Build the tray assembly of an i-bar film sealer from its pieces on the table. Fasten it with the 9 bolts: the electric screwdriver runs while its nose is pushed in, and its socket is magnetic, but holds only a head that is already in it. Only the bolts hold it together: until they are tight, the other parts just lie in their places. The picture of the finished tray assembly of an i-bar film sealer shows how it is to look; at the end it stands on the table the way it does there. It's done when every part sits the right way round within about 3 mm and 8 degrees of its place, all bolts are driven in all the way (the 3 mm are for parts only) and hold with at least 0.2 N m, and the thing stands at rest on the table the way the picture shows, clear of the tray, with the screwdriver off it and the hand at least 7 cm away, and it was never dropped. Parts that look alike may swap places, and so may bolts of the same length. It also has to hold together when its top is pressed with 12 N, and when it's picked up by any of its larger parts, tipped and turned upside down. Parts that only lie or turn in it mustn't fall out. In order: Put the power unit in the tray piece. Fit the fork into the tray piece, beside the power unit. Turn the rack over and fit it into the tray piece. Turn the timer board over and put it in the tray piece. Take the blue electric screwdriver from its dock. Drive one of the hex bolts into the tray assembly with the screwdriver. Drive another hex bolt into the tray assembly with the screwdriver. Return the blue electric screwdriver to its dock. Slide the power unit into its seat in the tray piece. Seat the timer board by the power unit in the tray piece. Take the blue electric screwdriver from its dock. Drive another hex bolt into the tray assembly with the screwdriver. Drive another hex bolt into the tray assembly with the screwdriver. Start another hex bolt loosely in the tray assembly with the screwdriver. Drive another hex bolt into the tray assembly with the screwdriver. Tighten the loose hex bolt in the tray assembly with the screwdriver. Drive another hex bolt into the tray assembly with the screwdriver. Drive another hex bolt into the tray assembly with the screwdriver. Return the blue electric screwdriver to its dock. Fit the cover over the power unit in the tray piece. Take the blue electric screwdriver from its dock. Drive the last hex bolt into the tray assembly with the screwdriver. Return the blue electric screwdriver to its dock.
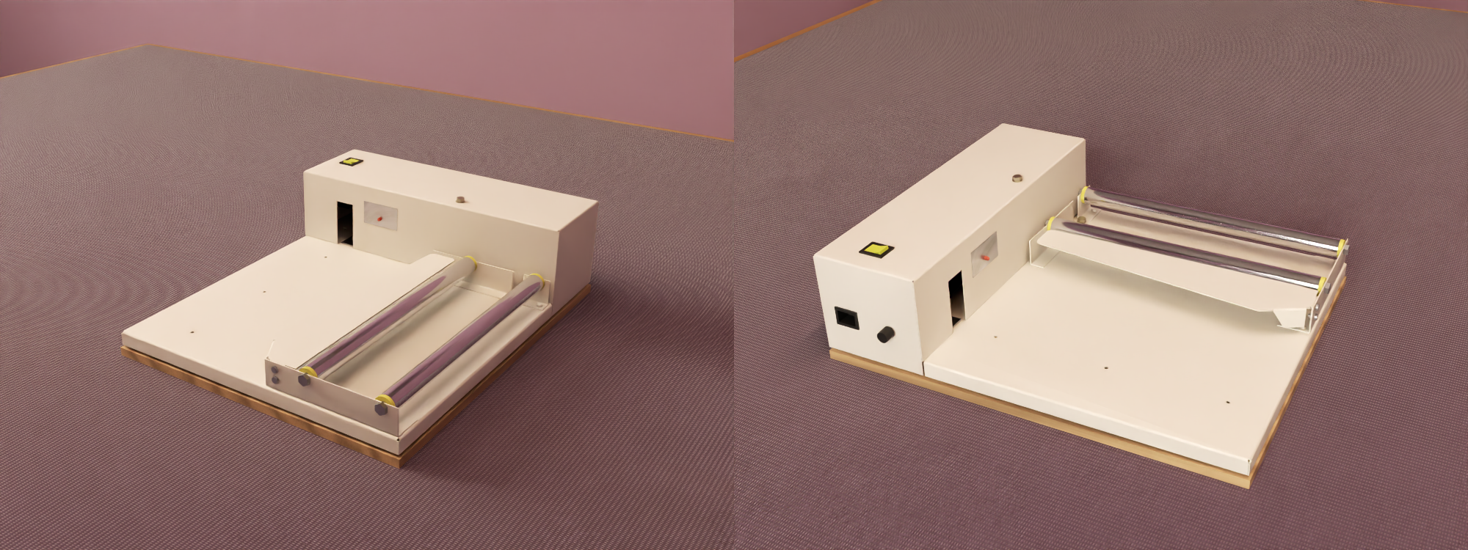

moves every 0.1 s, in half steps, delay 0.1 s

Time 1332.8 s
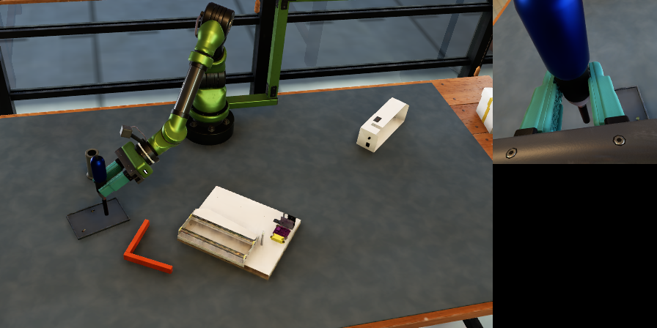C542 R425767514421544457452500588030e497690588

R439530518497510504500
R458532512500506502500
R477530507500504502500
R492524503
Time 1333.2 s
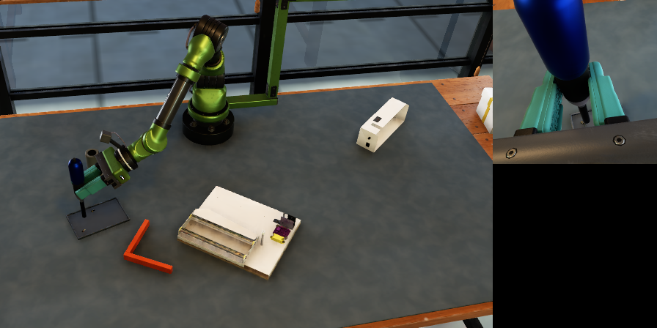C542 R412775517418542461457500590030e494695581

R498514500
hold
R500500500
hold
